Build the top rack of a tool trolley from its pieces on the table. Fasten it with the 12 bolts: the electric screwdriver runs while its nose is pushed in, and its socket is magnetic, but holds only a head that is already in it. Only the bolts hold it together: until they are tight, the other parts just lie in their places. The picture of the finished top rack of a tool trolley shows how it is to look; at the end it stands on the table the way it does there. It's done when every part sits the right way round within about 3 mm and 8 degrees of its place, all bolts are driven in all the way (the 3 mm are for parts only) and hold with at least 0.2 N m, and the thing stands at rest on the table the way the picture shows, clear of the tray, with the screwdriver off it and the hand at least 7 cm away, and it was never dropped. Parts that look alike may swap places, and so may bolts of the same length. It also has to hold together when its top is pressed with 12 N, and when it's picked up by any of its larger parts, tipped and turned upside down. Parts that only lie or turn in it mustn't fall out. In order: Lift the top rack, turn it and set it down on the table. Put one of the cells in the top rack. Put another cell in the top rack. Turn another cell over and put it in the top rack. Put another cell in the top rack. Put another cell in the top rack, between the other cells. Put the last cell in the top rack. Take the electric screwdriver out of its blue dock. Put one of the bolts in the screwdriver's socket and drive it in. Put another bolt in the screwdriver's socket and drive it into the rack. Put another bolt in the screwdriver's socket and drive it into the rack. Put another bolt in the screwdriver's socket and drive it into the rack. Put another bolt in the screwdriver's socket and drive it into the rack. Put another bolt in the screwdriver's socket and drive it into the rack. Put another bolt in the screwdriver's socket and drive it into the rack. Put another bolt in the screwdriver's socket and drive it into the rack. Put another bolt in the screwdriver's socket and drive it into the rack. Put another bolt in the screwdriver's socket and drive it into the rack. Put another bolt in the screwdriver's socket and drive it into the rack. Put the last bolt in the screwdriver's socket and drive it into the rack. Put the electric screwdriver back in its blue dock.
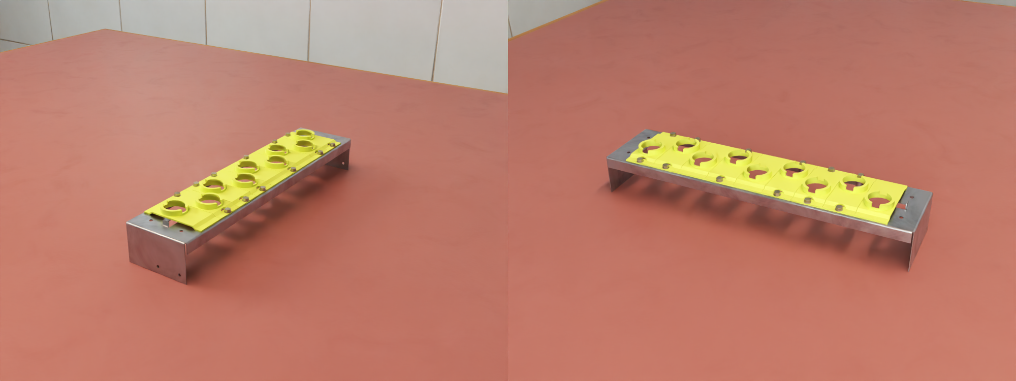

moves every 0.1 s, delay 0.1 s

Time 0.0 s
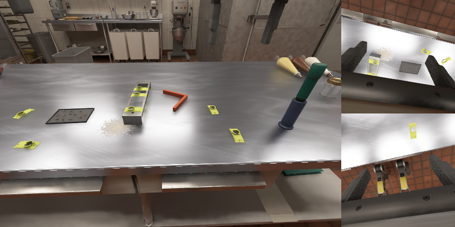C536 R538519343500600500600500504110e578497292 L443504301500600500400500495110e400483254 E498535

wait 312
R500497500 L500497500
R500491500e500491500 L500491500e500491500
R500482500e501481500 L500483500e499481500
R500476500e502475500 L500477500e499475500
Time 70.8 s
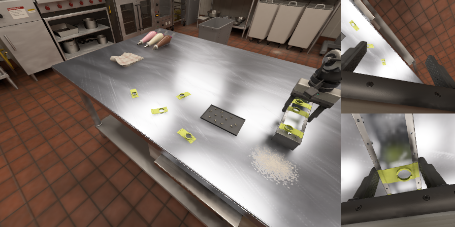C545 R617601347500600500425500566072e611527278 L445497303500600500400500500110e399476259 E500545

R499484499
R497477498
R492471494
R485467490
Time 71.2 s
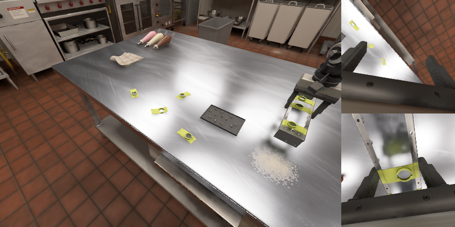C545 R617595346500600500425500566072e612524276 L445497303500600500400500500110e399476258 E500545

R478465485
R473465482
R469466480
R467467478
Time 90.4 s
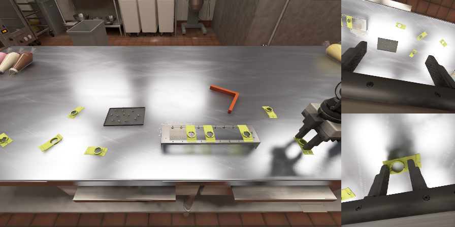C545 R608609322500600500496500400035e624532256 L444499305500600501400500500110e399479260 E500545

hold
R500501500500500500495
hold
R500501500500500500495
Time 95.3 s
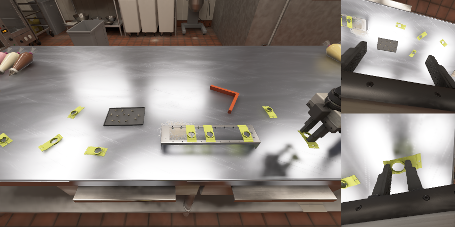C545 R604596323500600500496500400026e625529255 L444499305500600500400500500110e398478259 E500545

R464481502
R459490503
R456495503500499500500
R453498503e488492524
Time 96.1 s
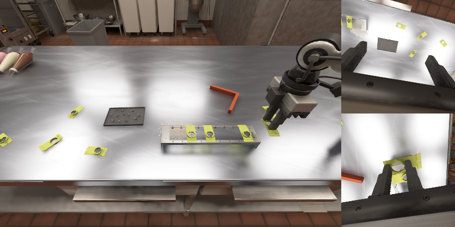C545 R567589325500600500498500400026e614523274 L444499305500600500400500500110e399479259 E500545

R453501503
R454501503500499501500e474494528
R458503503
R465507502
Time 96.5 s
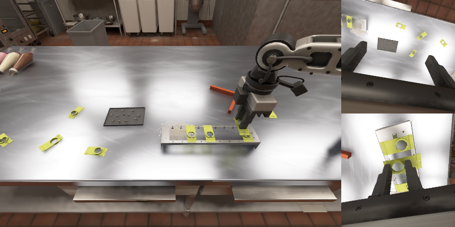C545 R546589326500600500500500400026e603522287 L444499305500600501400500500110e399479259 E500545

R475510501500499500500
R485511501
R492510500
R497508500
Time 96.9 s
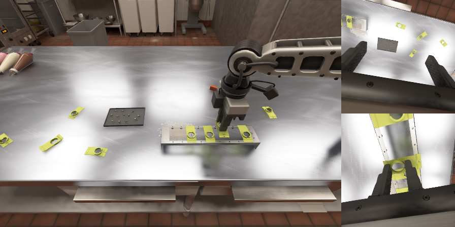C545 R536594327500600500501500400026e597524292 L444500305500600501400500500110e399479259 E500545

R500505500
hold
hold
R500500500
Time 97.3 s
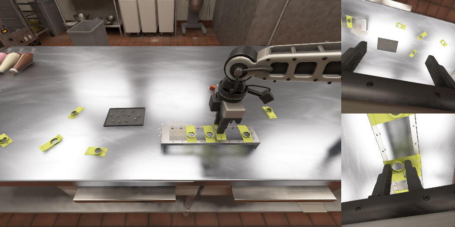C545 R536596327500600500501500400026e597525292 L444500305500600501400500500110e399479259 E500545

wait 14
R500502501
R500503501
R500505500
R500506500
R500506500500500501500
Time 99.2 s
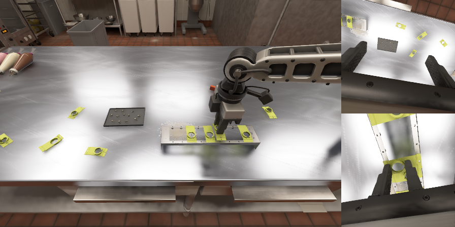C545 R536597327500600500501500400026e597525292 L444500305500600501400500500110e399479259 E500545

R501505500
R501504500
hold
R498501500
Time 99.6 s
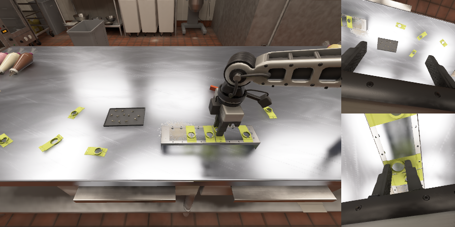C545 R536599327499600500501500400026e597526292 L444500305500600501400500500110e399479259 E500545

hold
R498501500
hold
R499501500
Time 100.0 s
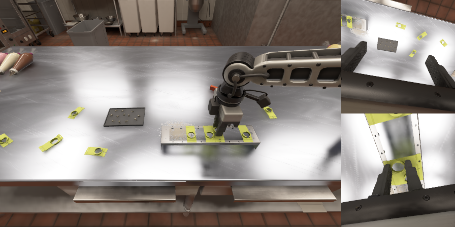C545 R536599327500600500501500400026e597526292 L444500305500600501400500500110e399479259 E500545

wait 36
R499500500
hold
R499500500500500500515
R500500500500500500505
R500500500500500500495
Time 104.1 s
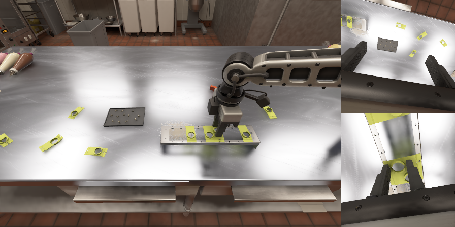C545 R535599327500600500501500400041e596526293 L444500305500600501400500500110e398479259 E500545

R500500500500500500495
hold
hold
L500500500500500500493
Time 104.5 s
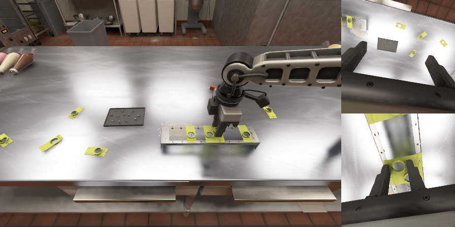C545 R535599327500600500501500400031e596526293 L444500305500600501400500500110e399479259 E500545

R500497500 L500504500
R500492500 L499511501500500500492
R502485499 L499522503500501500500
R505478497 L499532504500501500492
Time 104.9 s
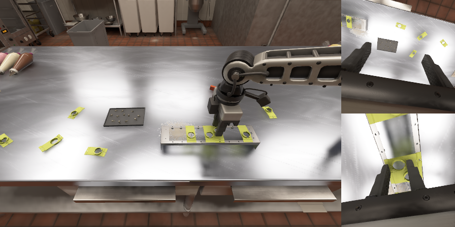C545 R536597327500600500501500400031e597525292 L444503305500600501400500500095e396481260 E500545

R510469495 L498541505500501500500e486514501
R515463493 L497548505500502500493
R519459490e516481482 L497551505500502500500
R522457489 L497552505500502500492
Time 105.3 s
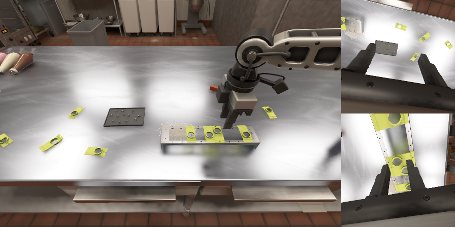C545 R540585325500600500501500400031e601520288 L443520307500600500400500502080e391487261 E500545

R523456488 L497552505e489519504
R524457488 L498552506500502500493
R524457488 L498551506
R523456488 L498552506500502500492e494516507
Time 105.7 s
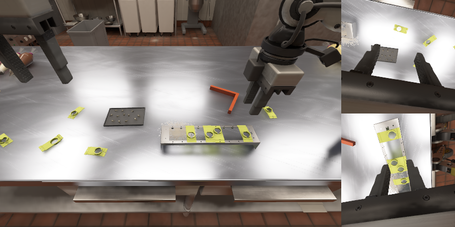C545 R550565320499600501501501400031e609514278 L442543309500600500400500505065e386495263 E500545

R521460489e509488482 L497552506
R519466490 L497551506500502500493
R514475493 L497551506e495524512
R509483496 L498551506500502500500
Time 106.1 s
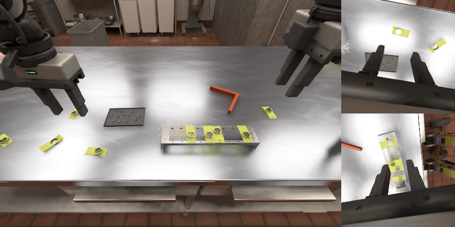C545 R562543315499600501500501400031e615506269 L442566314499600500400499509050e385503271 E500545

R505491498 L498550506
L498548505501501500500e498525511
R500500500 L498542503501501499500
L498535502500501499503
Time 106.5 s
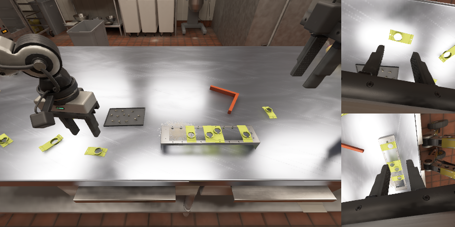C545 R562543313500600500501500400031e614509268 L439591314500600500401500510050e384516274 E500545

L499524501
L500514501501500500496
L500506500
hold
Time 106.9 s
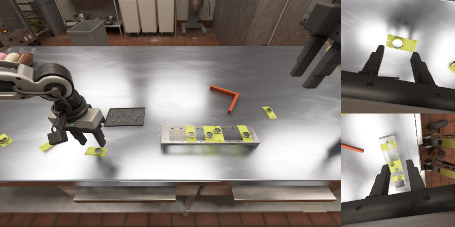C545 R562543313500600500501500400031e614509268 L439600315500600500401500511048e384519276 E500545

L500500500
hold
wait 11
L500500500500500500495
L500502500
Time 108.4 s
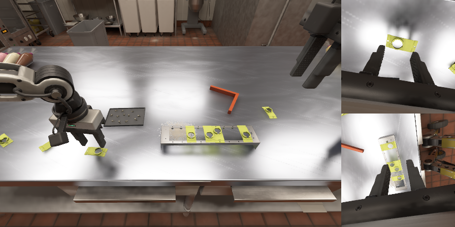C545 R562543313500600500501500400031e614509268 L439601315500600500401500511044e384519276 E500545

L500505499499500500495
L501510498e500508503
L501514498500500501496e499514503
L500514499
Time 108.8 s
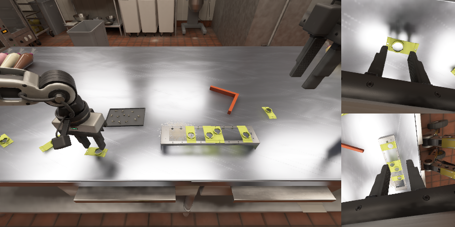C545 R563540314500600500500500400031e615506269 L441602316500600500401500511035e385520279 E500545

L500512499
L501509499
L501508500
L500505500
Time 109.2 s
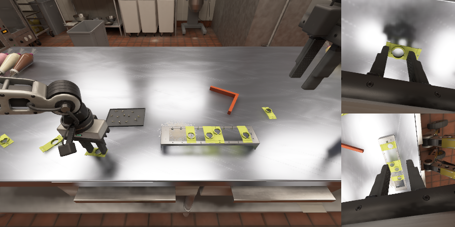C545 R563541314500600500500500400031e616506269 L441606315499600500401499511035e386522280 E500545

L500503500
hold
hold
L500501500500500500495
hold
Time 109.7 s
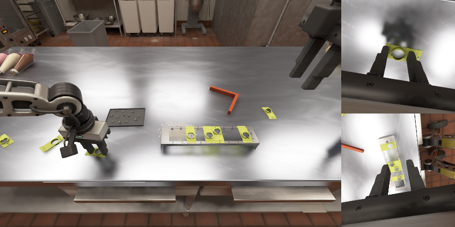C545 R563541314500600500500500400031e615506269 L441608316499600500401499511035e386523280 E500545

L500501500500500499495
hold
L499501500500500500495
hold
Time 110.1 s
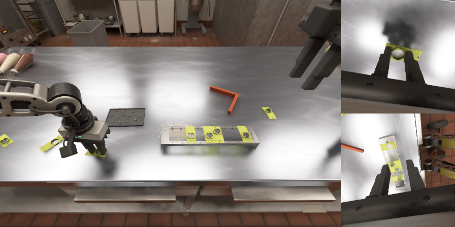C545 R563541314500600500500500400031e615506269 L441607316500600500401500511025e386523280 E500545

L499501500500500500495
L499501500500500500504
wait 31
L500499500
L500495500
L501488500500499500500
L503479500500496500500
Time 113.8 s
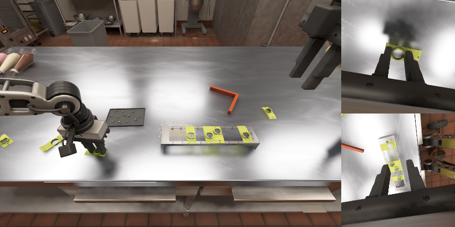C545 R563541314500600500500500400031e616506269 L441605316500600500401500511025e385522279 E500545

L508472501499490500500
L515467504499484501500
L523469505500478501500
L532475506500472500500e522483518
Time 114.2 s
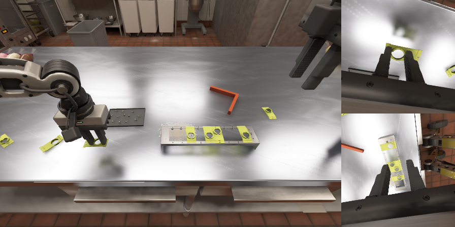C545 R563541314500600500500500400031e616506269 L446593317499600500400499492025e387518280 E500545

L539483508500468499500
L545491509500467500500
L549497509500467500500
L550500509500467500500e543493526
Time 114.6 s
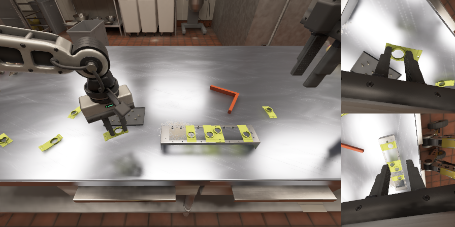C545 R562543314500600500501500400031e614509268 L466589319499600499419499441025e403513292 E500545

L549500509500467499500
L549500509501467499500
L550501509501467500500
L550501509501467500500
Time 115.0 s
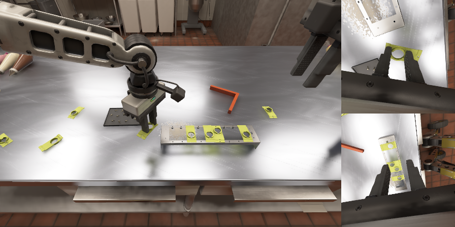C545 R562543313500600500501500400031e614509268 L488589323499600499458499409025e423512301 E500545

L546503509501470499500
L537506508500475499500e537503506
L526509506500481500500
L516511503501488500500
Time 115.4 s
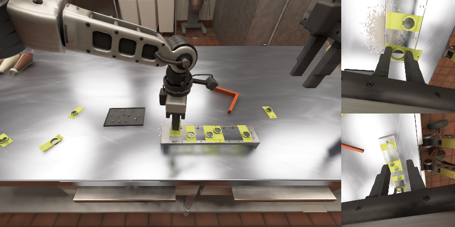C545 R562543313500600500501500400031e614509268 L503591326500600499493499400025e437513303 E500545

L508511502501494499500
L502508501
L500505500
L500502500
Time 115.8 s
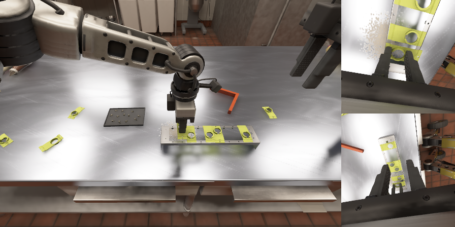C545 R562543313500600500501500400031e614509268 L507595327500600500502500400025e442516304 E500545

L500501500
hold
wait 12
L500501500
L500502500
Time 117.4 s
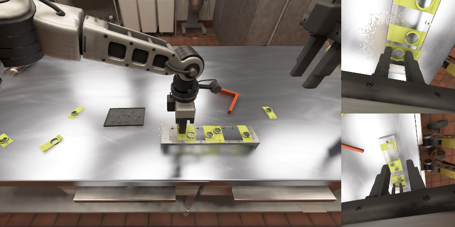C545 R562543313500600500501500400031e614509268 L507596327500600500501500400025e442516304 E500545

L500504500499500500500
L500505500
L499506500
L499506500
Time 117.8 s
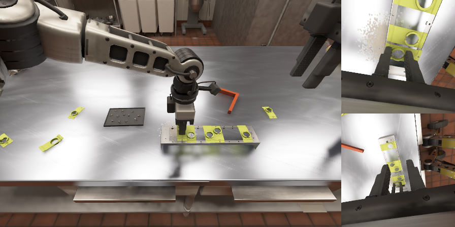C545 R562543313500600500501500400031e614509268 L507598327500600499501499400025e442517305 E500545

L500504500
L501503500
L501502500
L501501500
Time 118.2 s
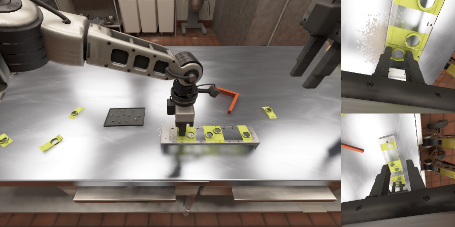C545 R562543313500600500501500400031e614509268 L507599327500600499501499400025e443519305 E500545

L502500500
hold
hold
L501500500
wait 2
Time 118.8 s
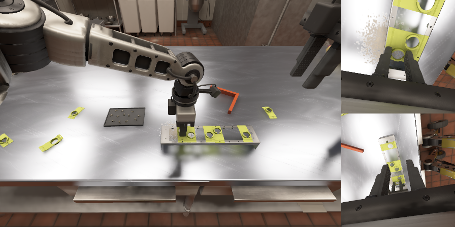C545 R562543313500600500501500400031e614509268 L507599327500600499501499400025e443519305 E500545

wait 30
L500500500500500500515
L500500500500500500506
L500500500500500500495
hold
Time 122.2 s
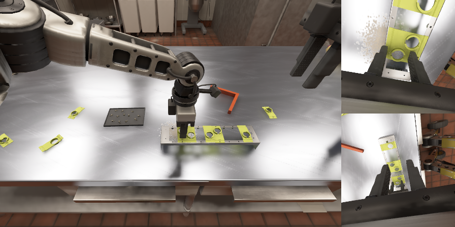C545 R562543313500600500501500400031e614509268 L507599327500600499501499400031e443519305 E500545

L500500500500500500496
hold
hold
L500496500
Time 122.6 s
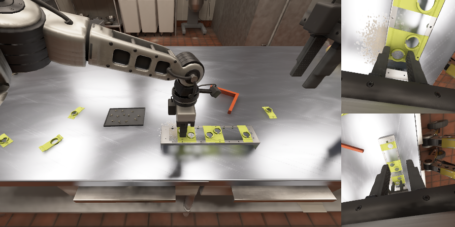C545 R562543313500600500501500400031e614509268 L507599327500600499501499400031e443519305 E500545

L499492500
L494489500500499500500
L487488499500497500504
L476489499500494500500
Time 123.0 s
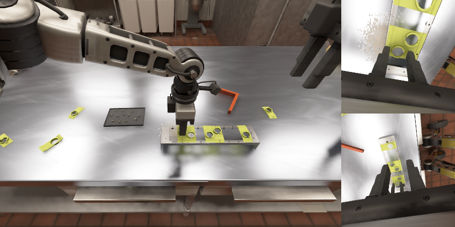C545 R562543313500600500501500400031e614509268 L505596327500600499503499400031e440516304 E500545

L465492499500492500500
L456496499500489500500
L451500499500488501503
L448502499500488501500e459493486
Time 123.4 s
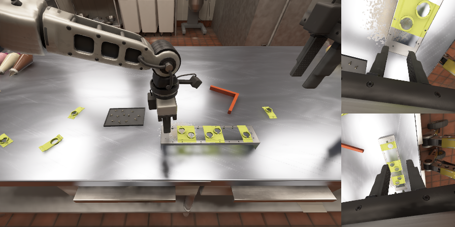C545 R562543313500600500501500400031e614509268 L492593326501600500514500401035e428513302 E500545

L447502499500487500500
L448502498499487500500
L448502498499487500504
L448502498500487501500e463499477
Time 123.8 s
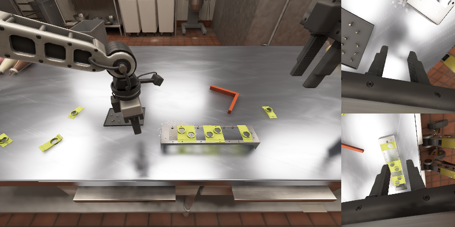C545 R562543313500600500501500400031e614509268 L466594325501600500536499407042e404511292 E500545

L448502498500487501500
L448502498500488500500e462513472
L447502498500488500504e462520469
L447502497500487501500
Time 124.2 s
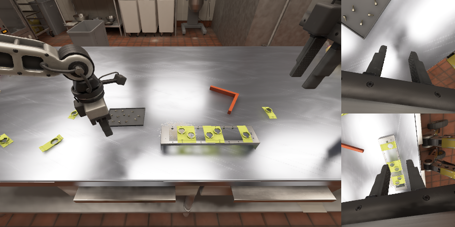C545 R563540314500600500500500400031e615506269 L447591326501600500551500414042e393511285 E500545

L448502497500487501500
L448502498500487501500
L448503498500487500500
L451504498500488500500e483518473
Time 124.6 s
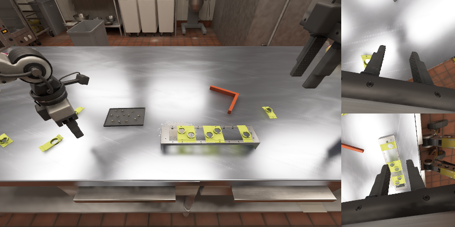C545 R562543313500600500501500400031e614509268 L422595323500600500567500426046e379520269 E500545

L455506499499490501504
L464508499500492501500
L476509499500494500500
L487509499500496500500
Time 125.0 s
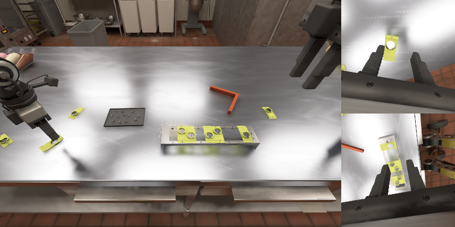C545 R563540314500600500500500400031e616506269 L403596324500600500579500438050e374523260 E500545

L495509500
L498505500
hold
L500500500500500500503
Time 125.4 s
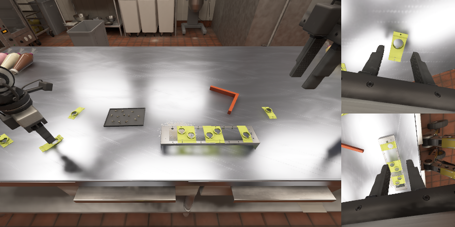C545 R563540314500600500500500400031e615506269 L400599324500600500580500440050e374524260 E500545

hold
L500500501500500500495
hold
L501500500
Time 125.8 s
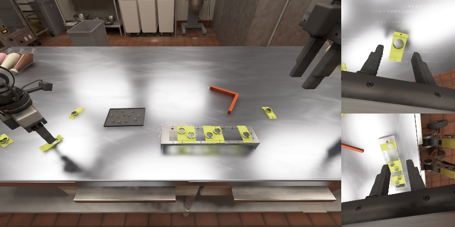C545 R563540314500600500500500400031e615506269 L400599324500600500580500440052e374524260 E500545

hold
L500500500
hold
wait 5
L500500500500500500494
